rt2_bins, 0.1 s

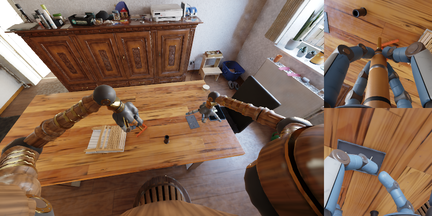R 613 -457 114, 0 0 -100, -92 38 0, 9, tips 0 -15 163, 146 0 158, 0 14 163, -146 0 158. L 482 96 391, 9 -25 -97, -87 45 -19, 23, tips 0 25 178, 22 -1 179, 0 -18 179, -21 -1 178. Base. Camera 111 -12 990, 61 -9 -79, -14 -99 0

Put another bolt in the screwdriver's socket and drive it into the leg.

0 132 136 118 128 128 139 243 128 128 128 128 128 128 128 128 128 128 128 128 128 128 128 128 128 128 244 128 128 128 128 128 128 128 128 128 128 128 128 128 128 128
